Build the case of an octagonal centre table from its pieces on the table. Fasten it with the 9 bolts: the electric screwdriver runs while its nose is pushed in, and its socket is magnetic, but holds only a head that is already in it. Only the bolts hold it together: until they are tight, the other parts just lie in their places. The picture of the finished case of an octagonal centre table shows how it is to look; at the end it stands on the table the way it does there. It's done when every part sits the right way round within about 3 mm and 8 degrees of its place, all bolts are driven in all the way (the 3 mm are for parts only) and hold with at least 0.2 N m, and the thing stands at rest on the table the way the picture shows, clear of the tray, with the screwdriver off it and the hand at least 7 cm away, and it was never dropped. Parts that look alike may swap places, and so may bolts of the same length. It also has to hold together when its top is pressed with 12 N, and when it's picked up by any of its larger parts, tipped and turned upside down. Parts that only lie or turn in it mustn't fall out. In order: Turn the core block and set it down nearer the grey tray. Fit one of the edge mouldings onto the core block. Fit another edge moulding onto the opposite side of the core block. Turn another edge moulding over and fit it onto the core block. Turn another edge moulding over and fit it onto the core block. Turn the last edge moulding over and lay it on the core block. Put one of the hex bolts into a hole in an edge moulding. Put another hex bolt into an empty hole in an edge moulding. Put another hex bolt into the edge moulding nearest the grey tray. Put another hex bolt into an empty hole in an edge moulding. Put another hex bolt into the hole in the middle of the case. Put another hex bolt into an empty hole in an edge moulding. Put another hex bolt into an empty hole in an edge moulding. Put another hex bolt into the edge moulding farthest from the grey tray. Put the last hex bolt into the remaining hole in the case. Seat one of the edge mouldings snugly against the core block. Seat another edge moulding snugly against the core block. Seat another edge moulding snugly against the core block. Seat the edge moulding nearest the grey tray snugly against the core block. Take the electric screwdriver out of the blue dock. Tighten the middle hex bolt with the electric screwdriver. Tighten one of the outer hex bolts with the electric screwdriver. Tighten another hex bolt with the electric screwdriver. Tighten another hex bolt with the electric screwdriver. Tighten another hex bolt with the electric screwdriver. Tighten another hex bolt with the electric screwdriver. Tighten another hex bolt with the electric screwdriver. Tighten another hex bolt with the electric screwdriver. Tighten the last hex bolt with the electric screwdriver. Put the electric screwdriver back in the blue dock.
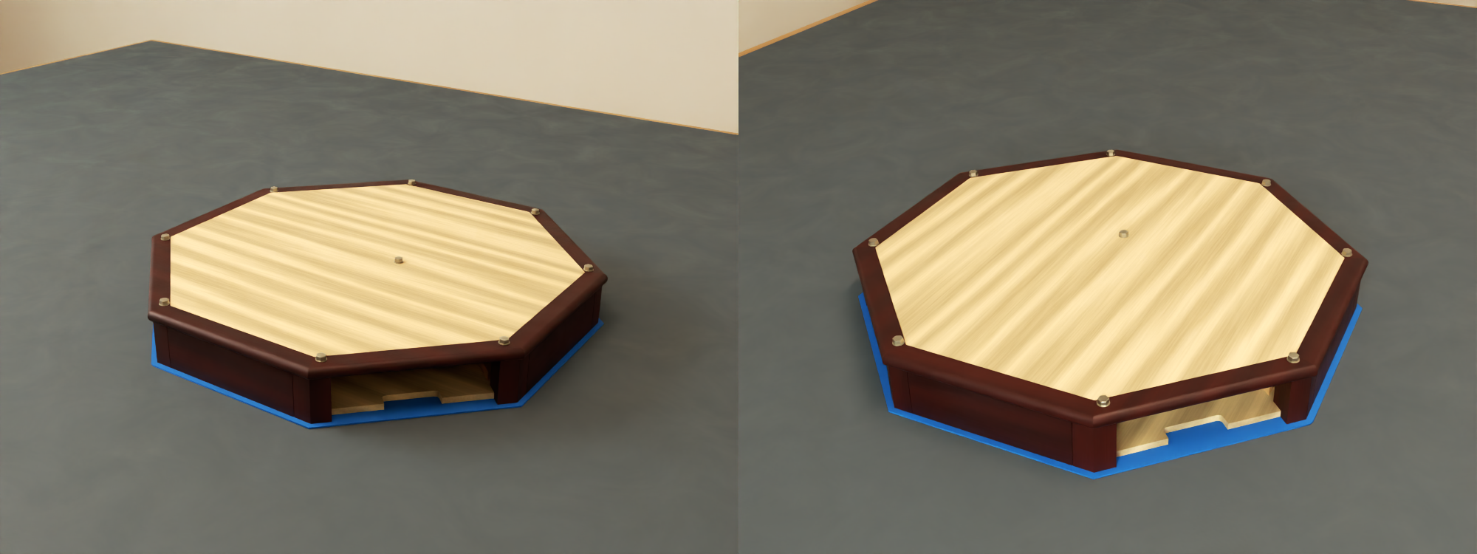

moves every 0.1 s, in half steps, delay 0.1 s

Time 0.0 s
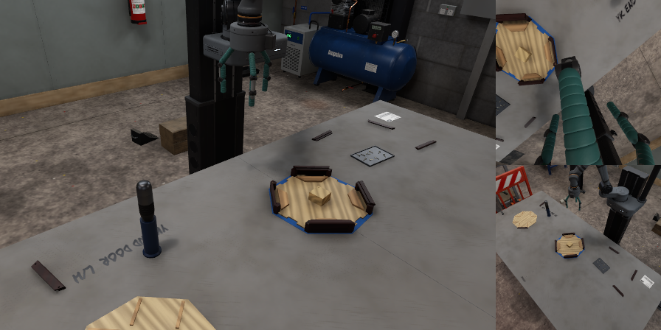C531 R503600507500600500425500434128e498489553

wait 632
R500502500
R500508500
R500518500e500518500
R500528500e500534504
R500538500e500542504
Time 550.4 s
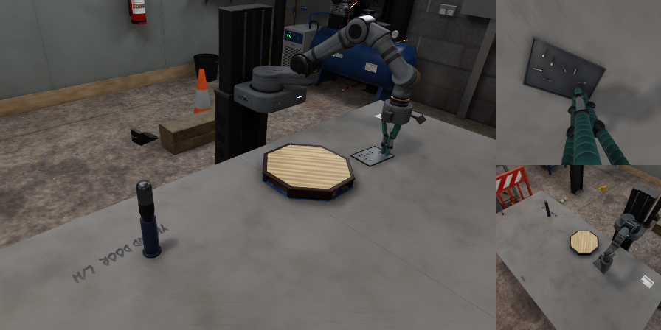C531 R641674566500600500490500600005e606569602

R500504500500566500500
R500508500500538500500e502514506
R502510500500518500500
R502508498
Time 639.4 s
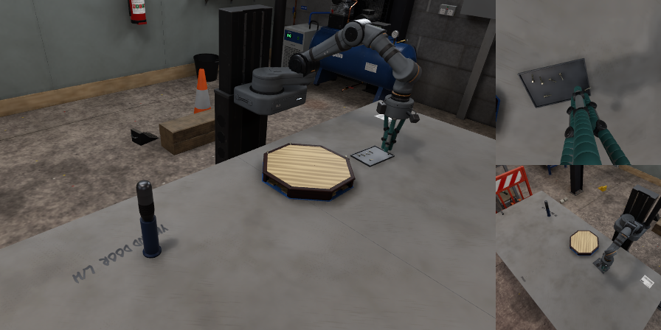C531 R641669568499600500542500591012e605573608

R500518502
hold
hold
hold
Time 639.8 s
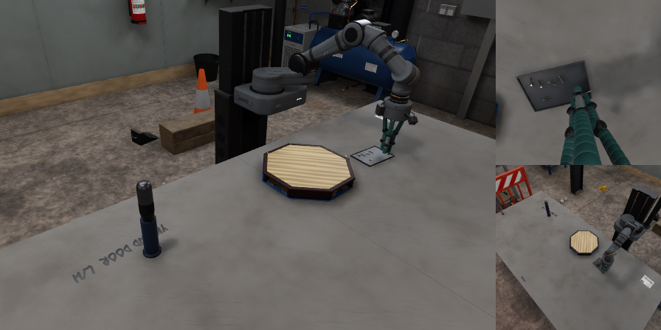C531 R641672568499600500543500591012e605574608

hold
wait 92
R492494499500494500500
R480482499500486500500
R462480499500464500500
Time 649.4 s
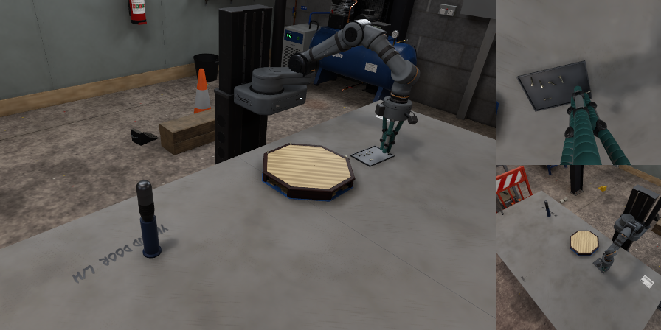C531 R640671568499600500541500591012e604573608

R444490500500434500500
R434498499500416500500
R432500499502410502500e464478505
R444506500502428502500
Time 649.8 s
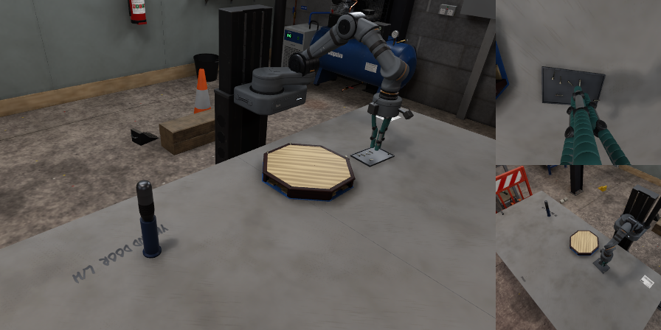C531 R629669568500600500498500600012e597567609

R468518502500458500500
R488520501500482502500
R496510500500494502500
R500502500
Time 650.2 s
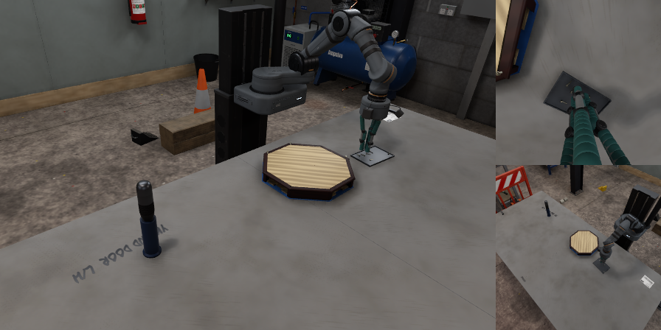C531 R621672568500600500462500593012e594565609

hold
hold
hold
hold
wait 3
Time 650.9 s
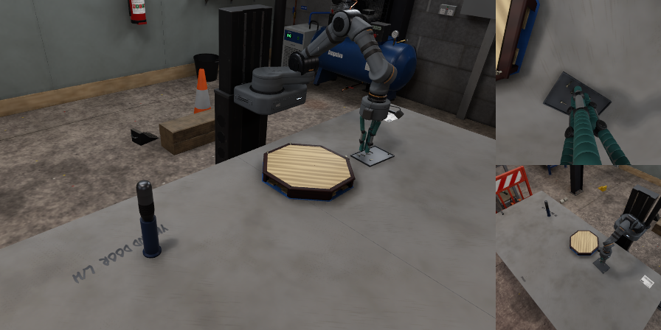C531 R621672568500600500462500592012e594566609

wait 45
R502502500500502500500
R510508497500516500500
R516514497500528500500
R514516499500522500500
R508516499500512500500
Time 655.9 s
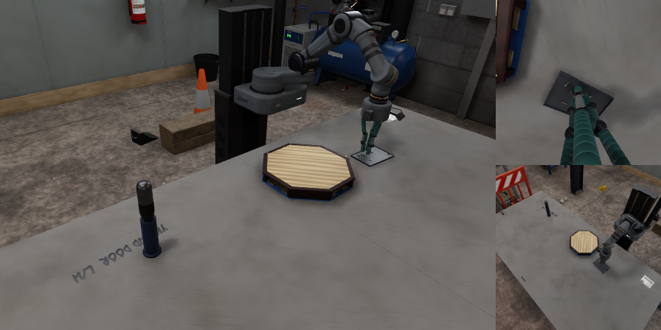C531 R623673568499600500472500596012e595567608

R502512500
R500508500
hold
hold
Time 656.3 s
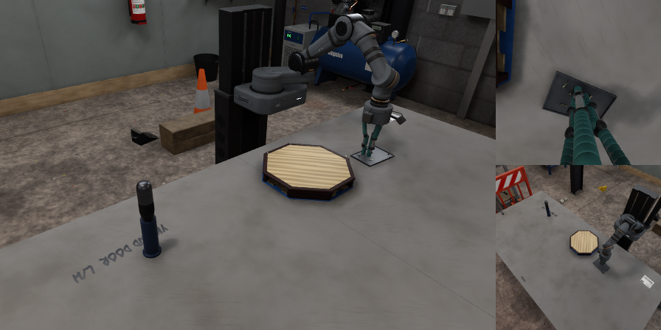C531 R624676568499600500478500597012e596569608

R500504500500500500494
R500504500500500500494
R500504500500500500495
R498504500
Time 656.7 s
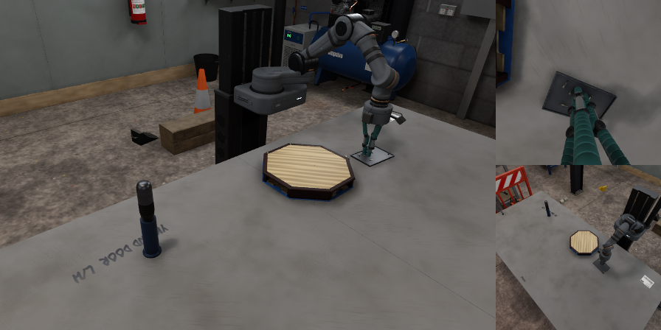C531 R624676568500600500478500597006e596569608

hold
hold
hold
hold
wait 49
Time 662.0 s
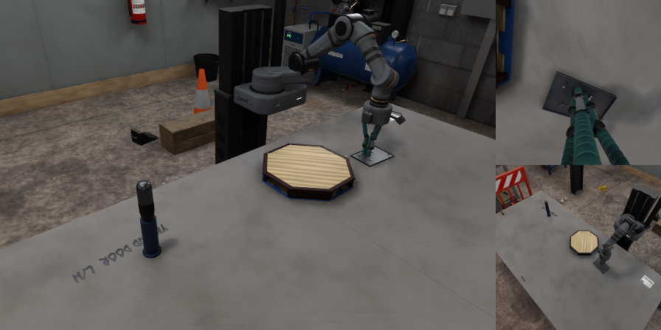C531 R624676568500600500478500598006e596569608

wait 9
R500498500500502502500
R502488498500506502500
R509486489500524500500
R518492479500550500500
R528498468500568500500
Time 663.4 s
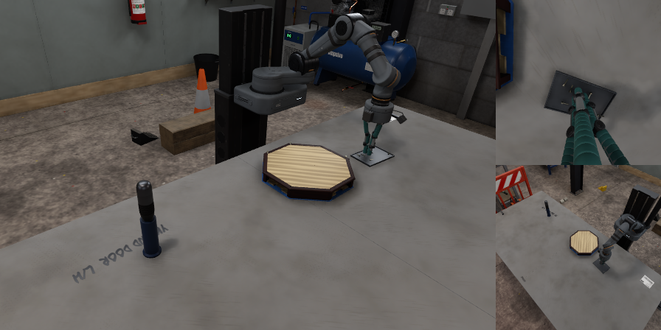C531 R625674567499600500486500599006e597569608

R531500464500576500500
R524502472500560500500
R513506485500534498500
R506508494500516498500
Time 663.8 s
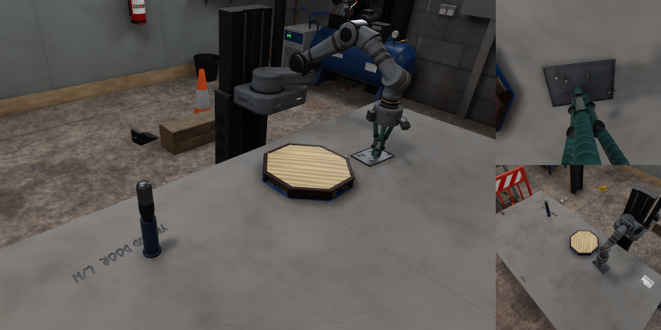C531 R630674560499600501535500594006e600573602

R502508498
R502506498
R502504498
R502504500498500500506
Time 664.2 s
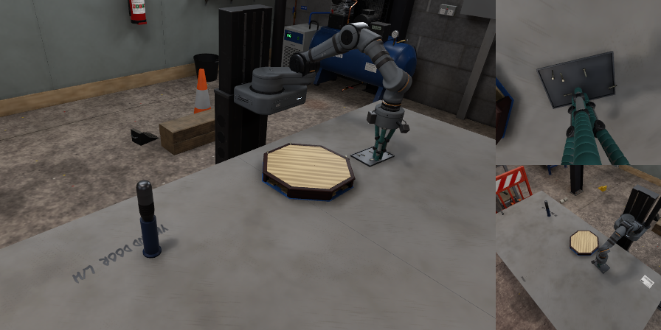C531 R631676559499600501542500591006e601575601

hold
R500502500
R502504500500500500496
R502504498
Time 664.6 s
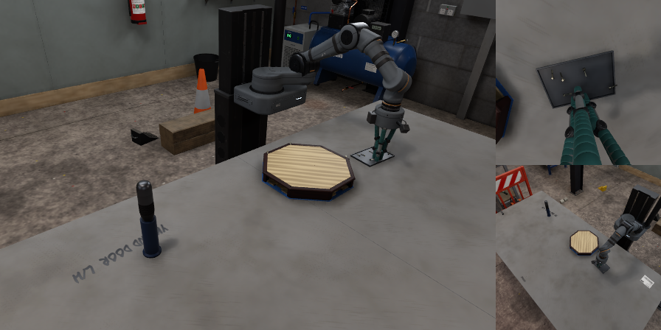C531 R631676559499600500542500591011e601575601

hold
R502502496
hold
R502502496
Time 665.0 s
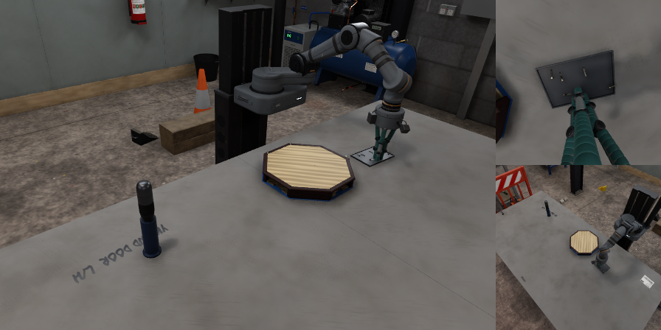C531 R632676559500600500542500591007e601575601

R502502496
hold
R502502496
R502502496500500500500
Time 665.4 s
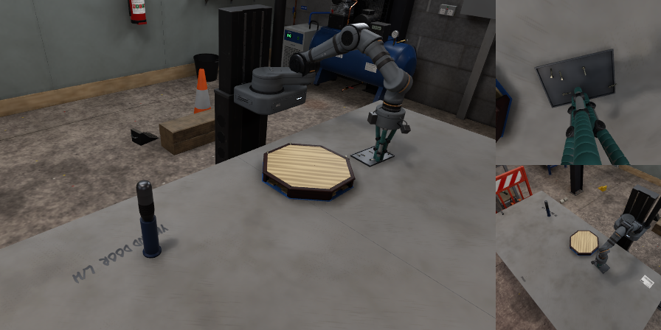C531 R632676558499600500542500591007e601575601

hold
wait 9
R502500496
hold
hold
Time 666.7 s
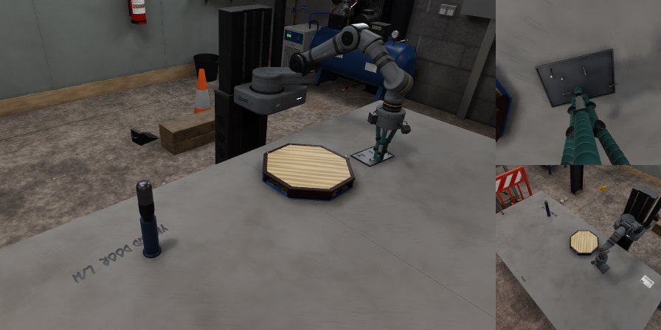C531 R632676558499600501542500591008e601576600

R502498496
R502496496
R502494496
R502494496
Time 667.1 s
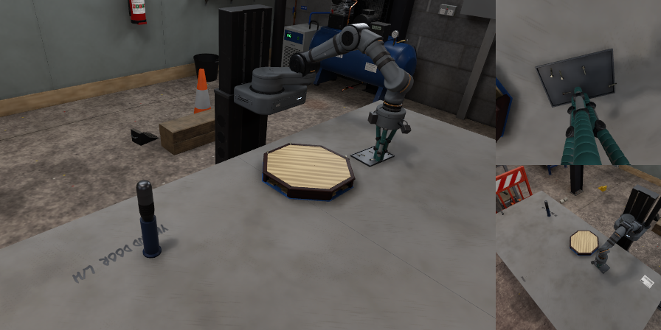C531 R632675558499600501542500591008e601575600

R502496496
R502496496
R504496496
hold
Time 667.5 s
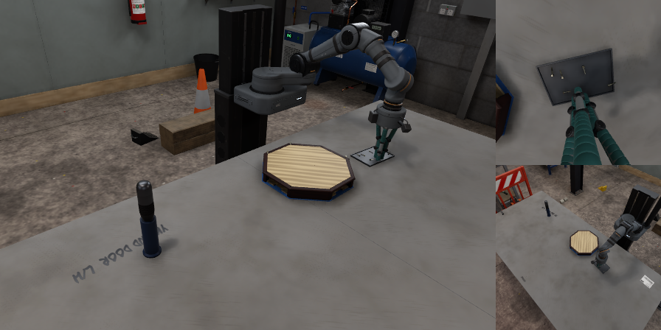C531 R632674558499600500542500591008e601575600

R502498496
hold
R502498498
hold
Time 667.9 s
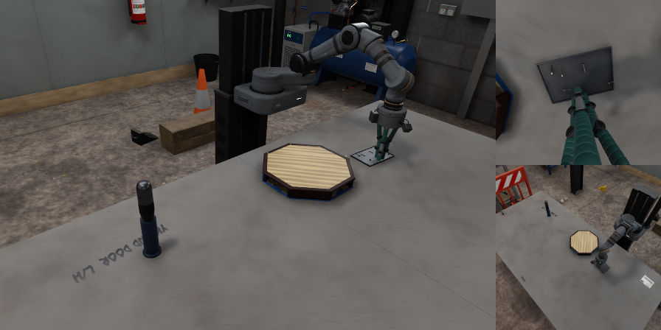C531 R632674557499600500542500591007e601575600

hold
R500500498
hold
R502500498
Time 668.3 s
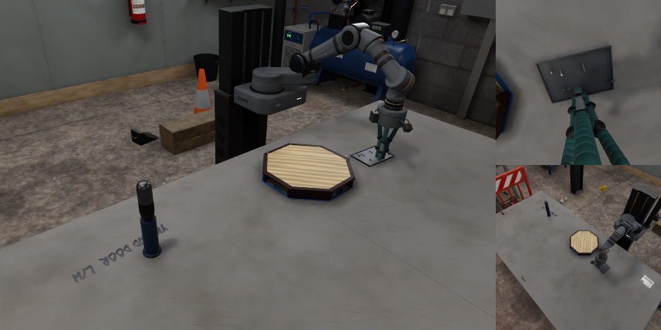C531 R633674557499600500542500591007e601575600

hold
R500502500
R500502500500500500497
hold
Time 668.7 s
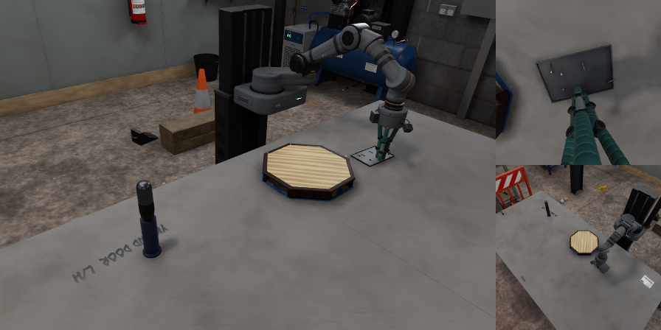C531 R633674557499600500542500591007e601575600

R500500500
hold
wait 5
R500498500
R500496500
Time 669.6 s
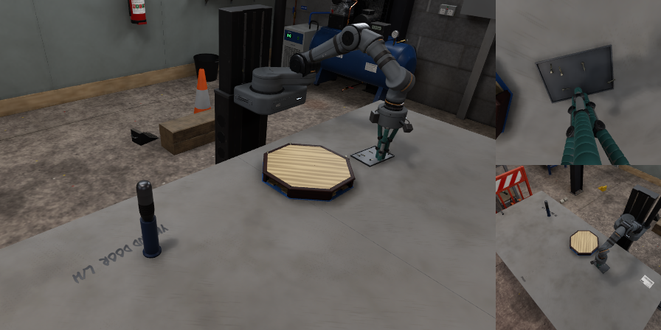C531 R633674557499600500542500591006e601575600

R500494500
R500490500
R500488500
R500488500
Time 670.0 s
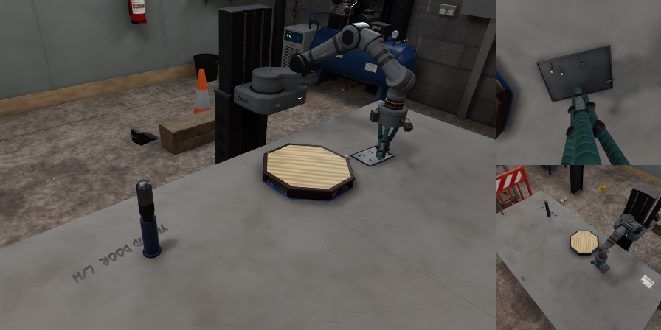C531 R633673557499600500542500591006e601574600

hold
R500498500
hold
hold
hold
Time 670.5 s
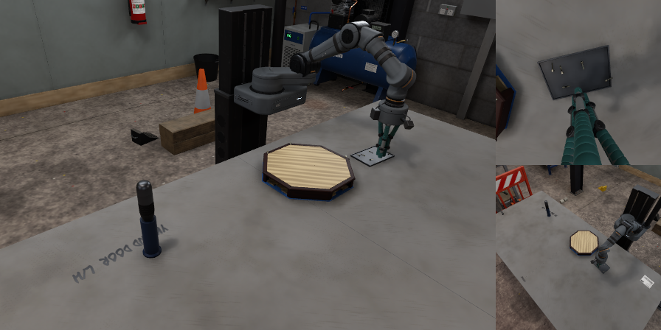C531 R633671557499600500542500591006e601574600

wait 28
R498486500
R496468500
R488456501500502500500
R480452503500504500500
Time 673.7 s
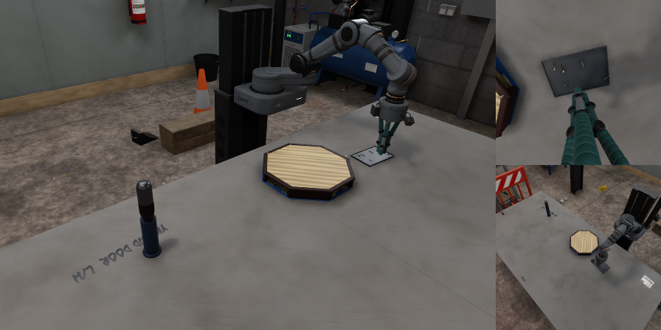C531 R632666557499600500542500591006e600572601

R464458507500510500500
R449468510502516500500
R429480511502522500500
R415492512500528502500
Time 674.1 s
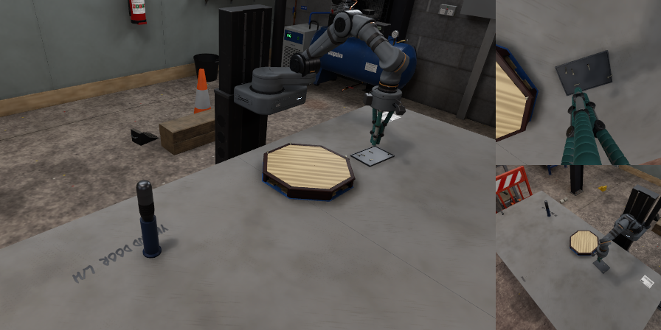C531 R623658558500600500551500586006e594565605

R407498517500532502500
R405498517502532502500
R403500517502532502500
R403502517500532502500e454486525
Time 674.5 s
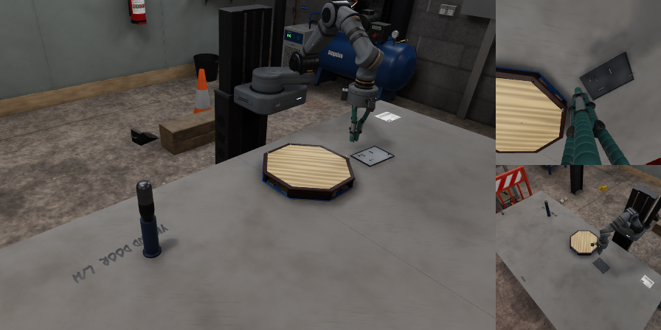C531 R603657562500600500569500572006e583559610

R405502517500532502500
R409502517502532502500
R427508511502524502500
R452518507500516502500
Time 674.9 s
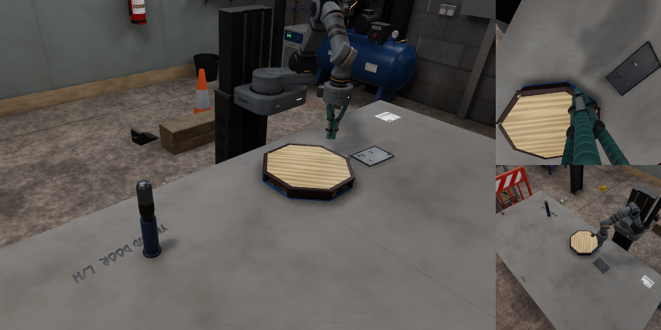C531 R583658565501600500584499554006e573555616

R476526504500508502500
R490530501500504502500
R496522500
R500508500500500502500
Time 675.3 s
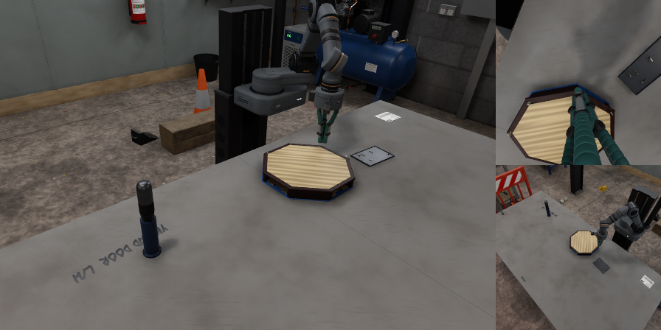C531 R578664566500600500587500548006e570556614

hold
hold
R500500500
hold
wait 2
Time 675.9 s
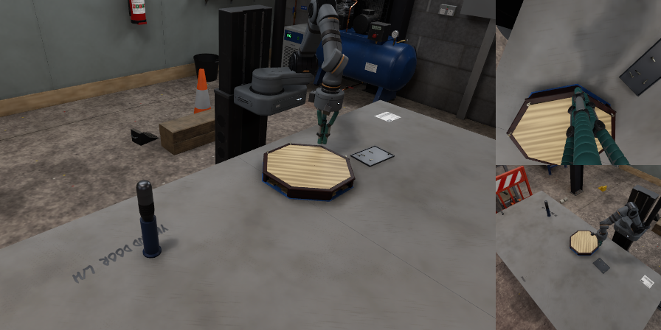C531 R578664566500600500587500549006e571556614

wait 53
R500500496
R500502494
R500502494
R500502496
R502502498
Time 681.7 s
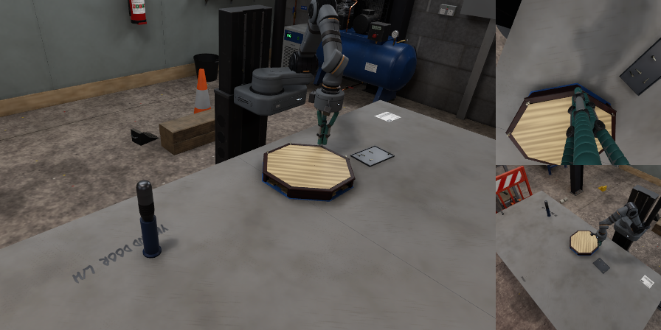C531 R578664565500600500587500549006e571557613

R502502498
R500504500
hold
R500504500
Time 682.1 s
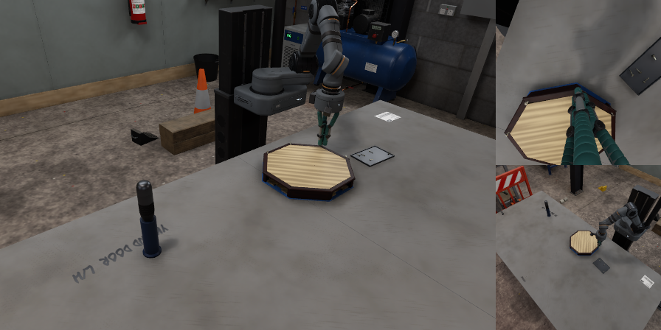C531 R578665565500600500587500549006e571557613

hold
R500502500
hold
hold
hold
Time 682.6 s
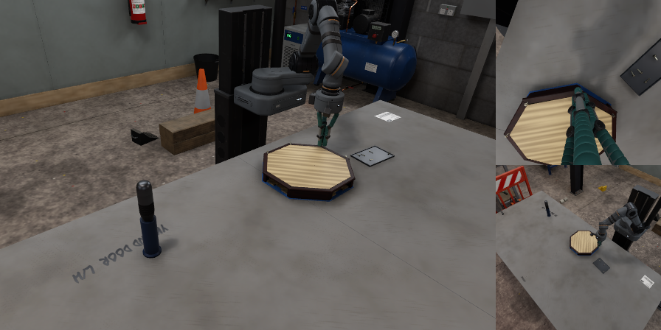C531 R578666565500600500587500549006e571557612

hold
hold
hold
hold
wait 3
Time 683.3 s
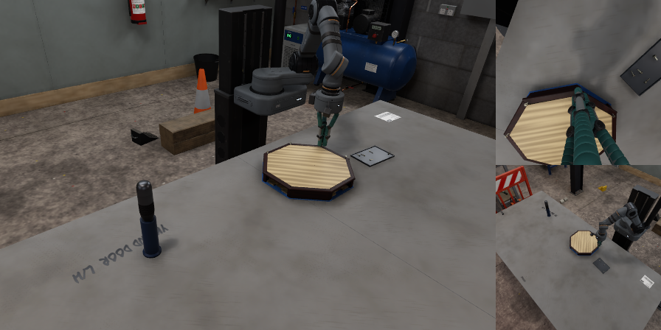C531 R578666565500600500587500549006e571557612

hold
hold
hold
hold
hold
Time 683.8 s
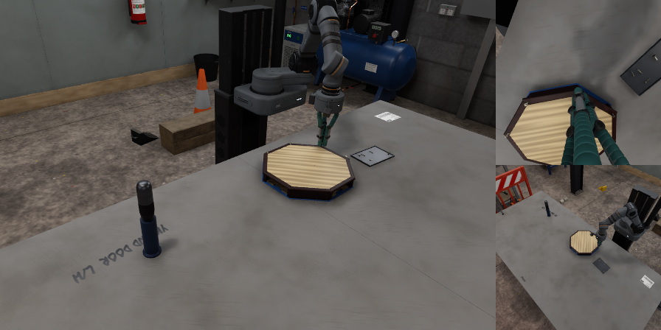C531 R578666565500600500587500549006e571557612

hold
hold
hold
hold
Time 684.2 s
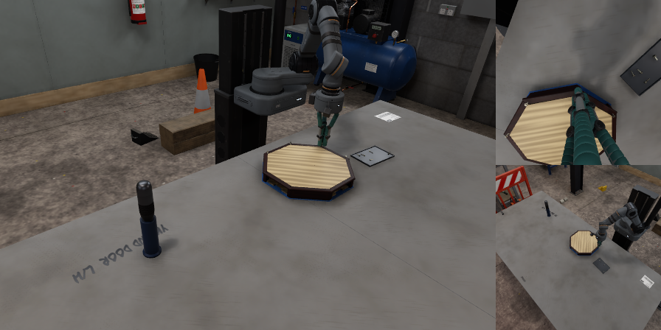C531 R578666565500600500587500549006e571557612

hold
hold
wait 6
R500500500500500500503
hold
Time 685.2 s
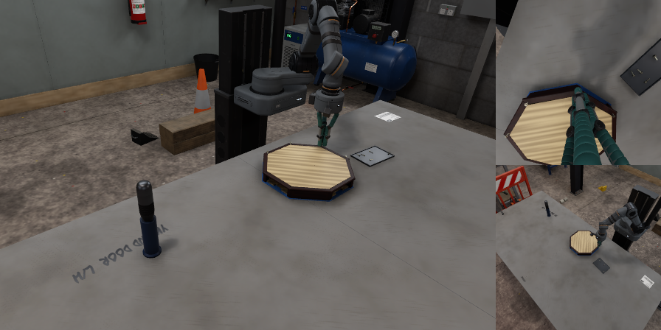C531 R578666565500600500587500549006e571557612

hold
hold
hold
hold
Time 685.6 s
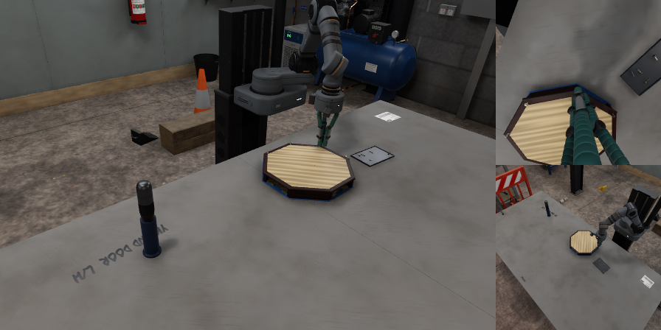C531 R578666565500600500587500549008e571557612

hold
hold
hold
R500500498
R500498498
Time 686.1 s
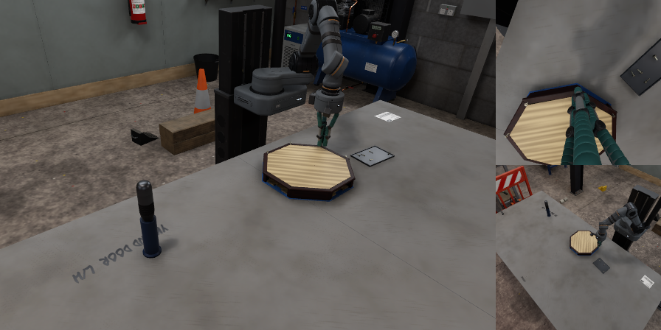C531 R578666565500600500587500549008e571557612

R502498498
R502498498
R500498498
R500496496
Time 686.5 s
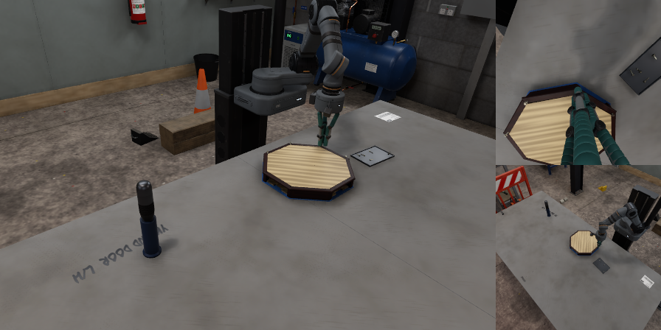C531 R578665564500600500587500549008e571557612

R500496496
R500496496
hold
R500498498
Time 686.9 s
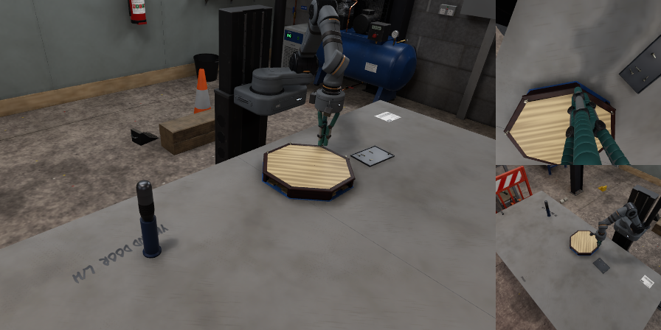C531 R578664564500600500587500549008e571557612

hold
hold
hold
hold
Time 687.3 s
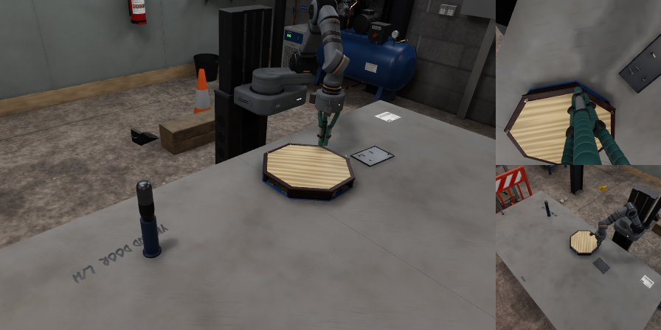C531 R578664564500600500587500549008e571557612

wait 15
R500496500
R502484500
R506472498500496500500
R520472497500480500500
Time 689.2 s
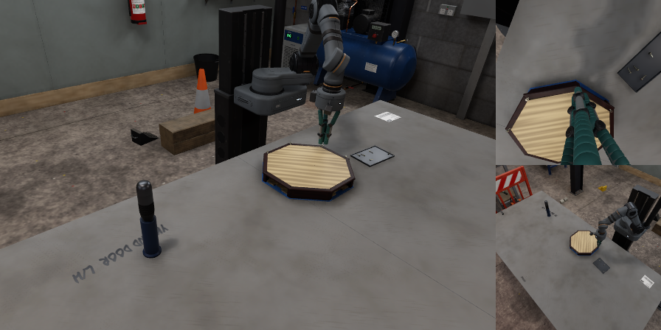C531 R578662563500600500587500549008e571556612

R536480493500460500500
R551492490500436500500
R559500490500420500500
R563504487500412500500
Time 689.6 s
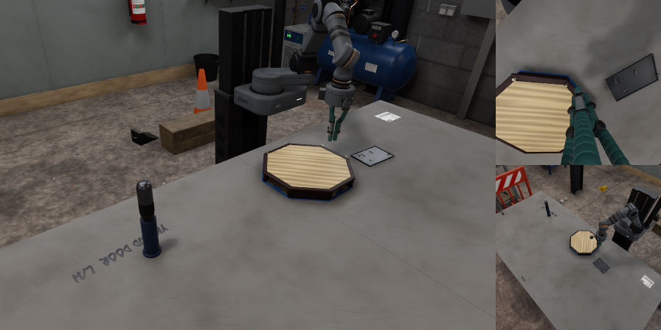C531 R587658562499600500563500577008e574556613

R563504485500410500500
R561504486500410498500
R561506488500412498503e529518484
R561506488500412498500
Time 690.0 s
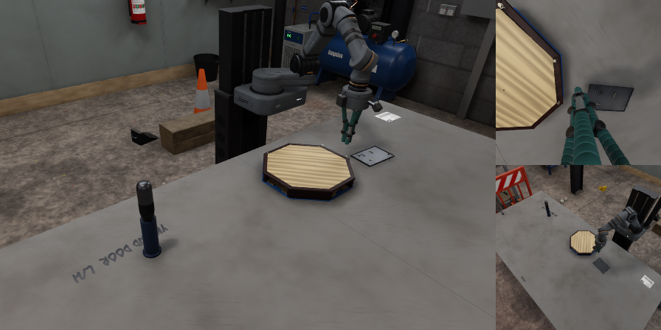C531 R600659559499600500500500600008e581558608

R561504490500412498500
R561504488500412498500
R559506488500416498500
R549516488500430498500
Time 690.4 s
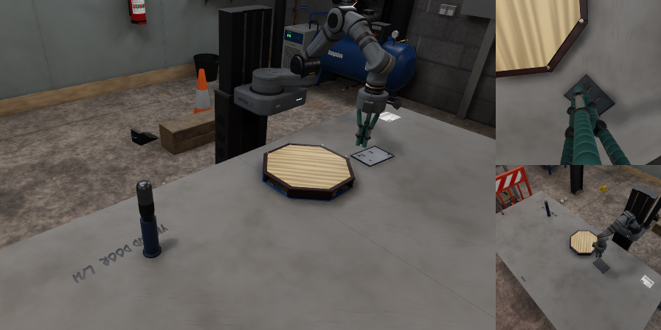C531 R614660556499600500438499579011e588562604

R535524491500448498500
R522532494500468498500
R512536497500482498500
R506538500
